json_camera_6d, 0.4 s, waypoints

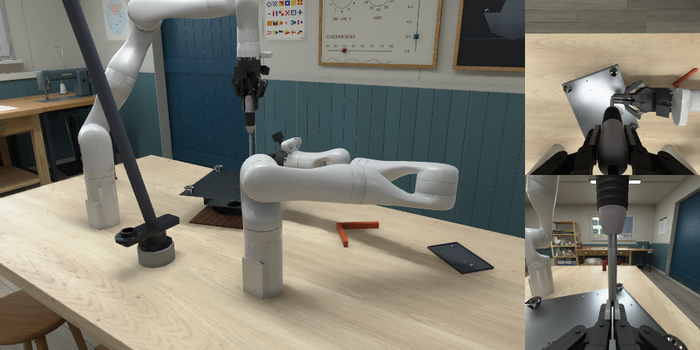R -21 -52 1477, -79 -9 61, 61 -26 75, 2. L -41 -234 1429, 2 95 31, 79 18 -58, 31. Camera 599, -2 -95 -31
{"right": {"position": [-0.021, -0.052, 1.477], "rotation": [-0.095, -0.961, -0.259, 0.606, -0.263, 0.751], "gripper": 0.002}, "left": {"position": [-0.041, -0.234, 1.429], "rotation": [0.607, -0.258, 0.752, 0.795, 0.178, -0.580], "gripper": 0.031}}

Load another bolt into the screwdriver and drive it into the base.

{"right": {"position": [-0.021, -0.052, 1.477], "rotation": [-0.095, -0.961, -0.259, 0.606, -0.263, 0.751], "gripper": 0.012}, "left": {"position": [-0.041, -0.233, 1.429], "rotation": [0.607, -0.258, 0.751, 0.794, 0.174, -0.582], "gripper": 0.021}}
